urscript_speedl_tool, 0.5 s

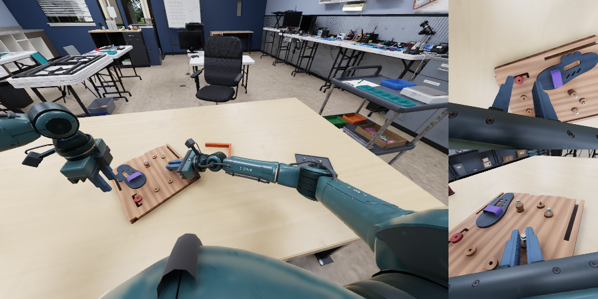R -216 449 407, -92 33 22, 22 -4 98, 11. L -341 365 265, 0 100 0, -20 0 98, 32. Base. Head -12 42. Camera 498, 0 67 75, 100 0 0

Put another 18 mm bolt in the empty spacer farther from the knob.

speedl(in_tool([-0.005, 0.001, 0.002, 0.00, 0.00, 0.00]), a=5) # right
rq_move(255) # right
speedl(in_tool([0.000, 0.000, 0.000, 0.00, 0.00, 0.00]), a=5) # left
rq_move(181) # left
set_base([0.000, 0.000, 0.000])
set_head([0.00, 0.00])
